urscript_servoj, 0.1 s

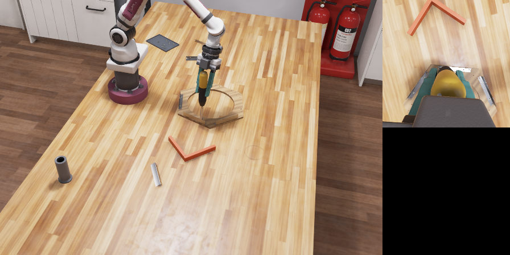R joints 7 23 108 -38 64 98, 351 -112 160, -9 -29 -95, -95 32 0, 31. Camera 603 -1361 1107, -17 73 -66, 97 25 2
servoj([0.1160, 0.4074, 1.8812, -0.6681, 1.1142, 1.7085])
rq_move(157)

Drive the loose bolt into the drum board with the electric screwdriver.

rq_move(255)
